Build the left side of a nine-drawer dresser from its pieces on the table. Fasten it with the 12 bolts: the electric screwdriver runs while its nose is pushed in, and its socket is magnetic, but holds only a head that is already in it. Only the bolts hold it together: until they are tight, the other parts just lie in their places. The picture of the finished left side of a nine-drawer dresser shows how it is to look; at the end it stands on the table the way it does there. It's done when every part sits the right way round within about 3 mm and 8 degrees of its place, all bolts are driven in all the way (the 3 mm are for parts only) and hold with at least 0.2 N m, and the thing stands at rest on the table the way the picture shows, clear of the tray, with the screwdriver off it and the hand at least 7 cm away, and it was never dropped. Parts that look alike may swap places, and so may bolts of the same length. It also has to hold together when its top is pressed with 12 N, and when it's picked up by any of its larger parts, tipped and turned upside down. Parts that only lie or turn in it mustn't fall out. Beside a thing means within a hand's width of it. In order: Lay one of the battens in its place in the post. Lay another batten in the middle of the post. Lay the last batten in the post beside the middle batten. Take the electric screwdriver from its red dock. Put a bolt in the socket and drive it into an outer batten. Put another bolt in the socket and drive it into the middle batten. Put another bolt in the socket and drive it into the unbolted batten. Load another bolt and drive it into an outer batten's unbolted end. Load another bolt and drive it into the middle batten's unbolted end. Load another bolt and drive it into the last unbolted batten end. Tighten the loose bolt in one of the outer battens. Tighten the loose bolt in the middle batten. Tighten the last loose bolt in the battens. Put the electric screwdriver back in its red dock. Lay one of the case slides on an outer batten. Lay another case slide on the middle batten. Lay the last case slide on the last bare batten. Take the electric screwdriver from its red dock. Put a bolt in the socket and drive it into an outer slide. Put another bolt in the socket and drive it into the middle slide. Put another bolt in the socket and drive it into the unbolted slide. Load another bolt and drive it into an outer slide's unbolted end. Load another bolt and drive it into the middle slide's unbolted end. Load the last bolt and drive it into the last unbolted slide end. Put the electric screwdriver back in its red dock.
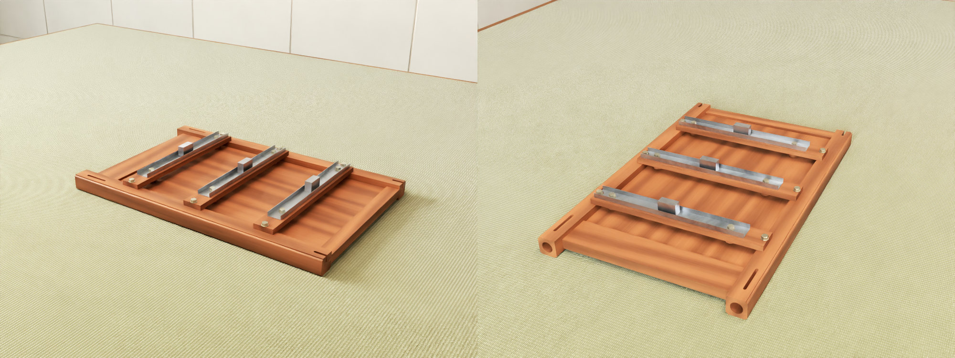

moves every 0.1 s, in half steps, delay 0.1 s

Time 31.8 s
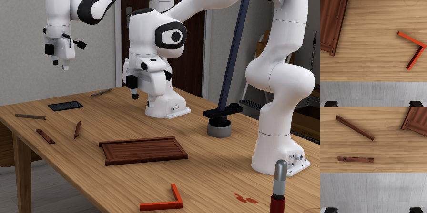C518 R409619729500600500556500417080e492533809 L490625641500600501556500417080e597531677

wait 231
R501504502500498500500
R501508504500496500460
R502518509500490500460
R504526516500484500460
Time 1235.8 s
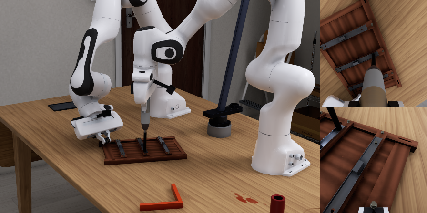C518 R455688709548564440422500437002e467553782 L492647692501600500481500402032e591532681

hold
hold
hold
hold
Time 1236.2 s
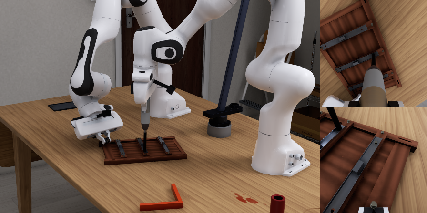C518 R455688709548564440422500437002e467553782 L492647692501600500481500402032e591532681

hold
hold
hold
hold
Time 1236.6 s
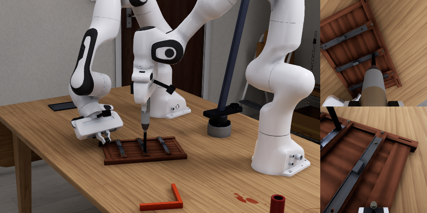C518 R455688709548564440422500437002e467553782 L492647692501600500481500402032e591532681

hold
hold
hold
hold
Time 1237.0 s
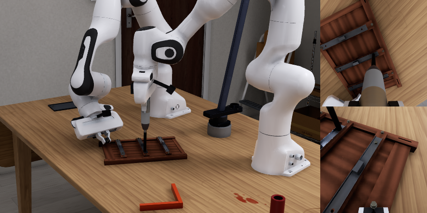C518 R455688709548564440422500437002e467553782 L492647692501600500481500402032e591532681

hold
hold
hold
hold
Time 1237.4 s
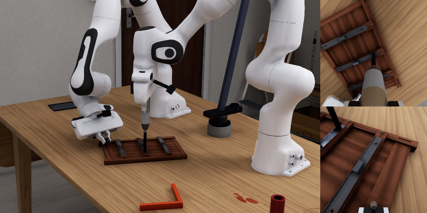C518 R455688709548564440422500437002e467553782 L492647692501600500481500402032e591532681

hold
hold
hold
hold
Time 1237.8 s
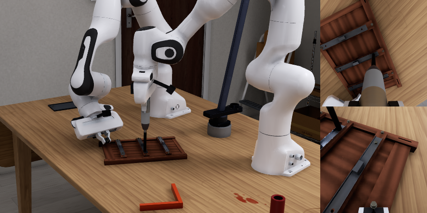C518 R455688709548564440422500437002e467553782 L492647692501600500481500402032e591532681

hold
R500502500
R500504500
R500508500
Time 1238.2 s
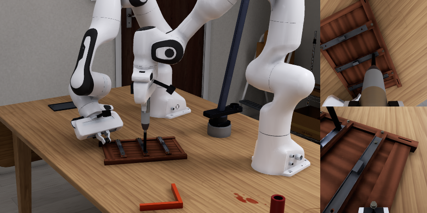C518 R455689709548564440422500437002e467554781 L492647692501600500481500402032e591532681

R500508500 L502504499
R500506500
L502504501
R500502500 L502502501
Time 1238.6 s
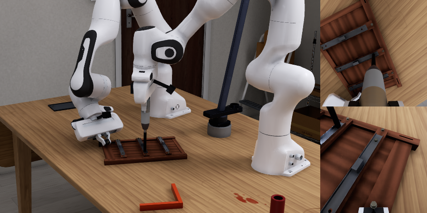C518 R455690709548564440422500437002e466554781 L492647692501600500481500402032e591532681

hold
R500502500 L502502501
R500502500 L500500500
hold
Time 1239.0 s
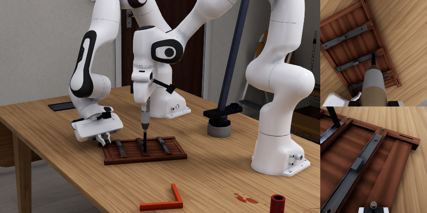C518 R455690709548564440422500437002e466555781 L492647692501600500481500402032e591532681

R500504500
R500506500 L500498500
R500508500
R500510500 L500496500
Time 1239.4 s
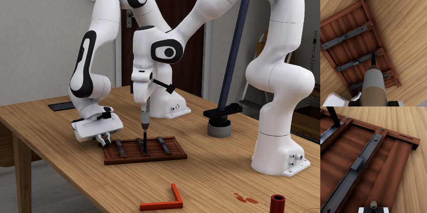C518 R455690709549564440422500437002e466555781 L492647692501600500481500402032e591532681

R500512500
L498492499
L498490499
L498486499
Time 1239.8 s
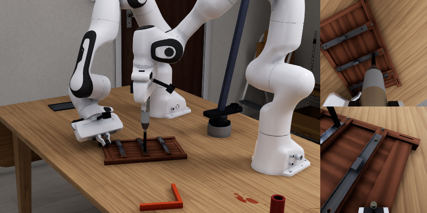C518 R455690709549563440422500437002e466555781 L492646692502600500481500402032e591532681

L500484500
L500478500
L500476500e517500520
R500510500 L498478499
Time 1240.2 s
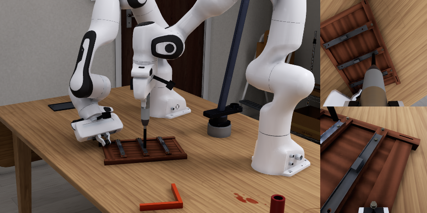C518 R454690709549563440422500437002e466555781 L492642692501600500481500402032e594532684

R498504499 L496480499500498500500
R497494497498500499500 L492484498500494500500
R494480492495500496500 L480482496500490500500
R488468484492502493500 L466478494500486500500
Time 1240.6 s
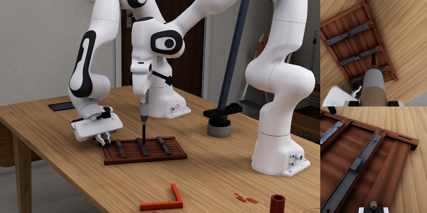C518 R454689708549562439422500437002e466554781 L489638691501600500485500401032e594532685

R482462476486504490500 L452472492500480500500
R476460470481504486500 L438466492500474500500
R471460464478504483500 L429466491501470498500
R470462460474504482500 L428468491502468501500
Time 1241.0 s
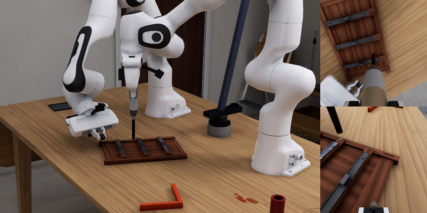C518 R449680702553549431420500439002e464554784 L477632690502600500503500400032e585533676

R469464457472506481500 L426468490502466501500
R471464456472506481500 L423464492502466501500
R475468457476504482500 L421462491500468500500
R481474459480504484500 L424460490500468500500
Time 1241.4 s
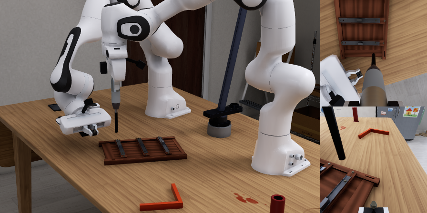C518 R443673693555529422418499442002e457559784 L461624688502600500529500404032e573538665

R488480463483504487500 L428464489500468500500
R497486468488504492500 L432468490501470502500
R501490475493502496500 L442474493501474502500
R505494483 L456482495500480500500
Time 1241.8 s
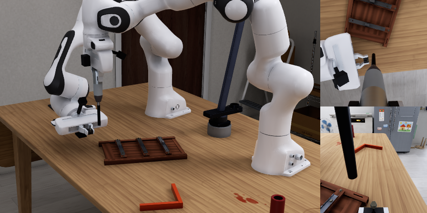C518 R442669686555517419417500444002e455563783 L446618685502600501550500413032e562545661

R503498490 L470490497500486500500
R504500495 L484498497
L492500500499498502500
hold
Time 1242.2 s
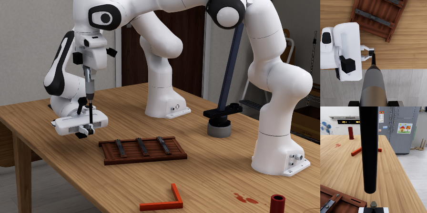C518 R442669684555517418417500444002e455563783 L442617685502600501555500417032e558548660

hold
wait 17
L500502500
L500506500
L501510498
